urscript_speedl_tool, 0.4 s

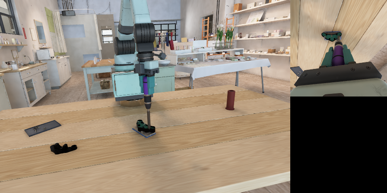R -1 189 697, 0 100 0, 72 0 -69, 30. Camera 392, -2 29 96, 100 6 0

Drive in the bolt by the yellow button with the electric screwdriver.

speedl(in_tool([-0.002, -0.002, 0.005, 0.00, 0.00, 0.00]), a=5)
rq_move(200)
